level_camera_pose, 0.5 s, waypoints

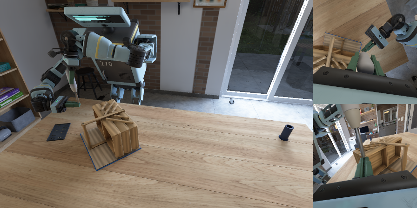R -448 521 804, 100 4 4, 4 0 -100, 2. L -445 369 800, -21 97 -16, -61 0 80, 33. Base. Camera 1468, 0 54 84, 100 0 0
R388630451600504504504500400002 L389592450479597484439500580033 B500500500

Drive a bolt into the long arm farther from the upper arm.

R388630451600503504504500400004 L389594450480597484439500580000
